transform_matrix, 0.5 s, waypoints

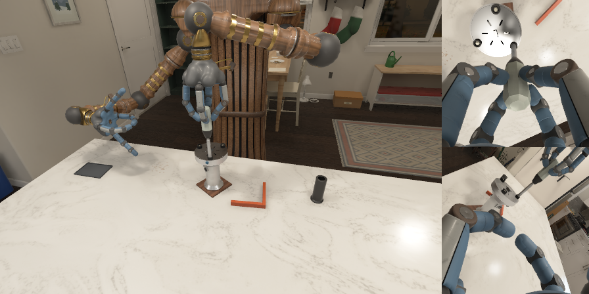R 610 -347 1016, 9 99 -8, 100 -9 0, 8, tips 0 -14 163, 145 0 158, 0 14 163, -146 0 158. L 696 -7 1113, 4 0 -100, 0 100 0, 26, tips 0 21 178, 20 -6 175, -8 -25 177, -25 4 178. Base. Camera 1384 189 1434, -83 -18 -53, -19 98 -5
right matrix: 0.007 0.996 0.090 0.610 0.082 -0.090 0.993 -0.347 0.997 0.000 -0.082 1.016; gripper: 0.008; thumb: 0.000 -0.014 0.163; index: 0.145 0.000 0.158; middle: 0.000 0.014 0.163; ring: -0.146 0.000 0.158
left matrix: -0.999 -0.005 0.044 0.696 -0.004 1.000 0.004 -0.007 -0.044 0.003 -0.999 1.113; gripper: 0.026; thumb: 0.000 0.021 0.178; index: 0.020 -0.006 0.175; middle: -0.008 -0.025 0.177; ring: -0.025 0.004 0.178
base: 0.000 0.000 0.000

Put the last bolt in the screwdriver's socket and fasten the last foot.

right matrix: 0.009 0.996 0.090 0.610 0.082 -0.090 0.993 -0.347 0.997 -0.001 -0.082 1.016; index: 0.146 0.000 0.158; middle: 0.000 0.013 0.163
left matrix: -0.999 0.003 0.032 0.696 0.003 1.000 0.007 -0.006 -0.032 0.007 -0.999 1.097; gripper: 0.011; thumb: 0.000 -0.001 0.165; index: -0.007 -0.001 0.158; middle: 0.000 0.008 0.157; ring: 0.008 0.000 0.157
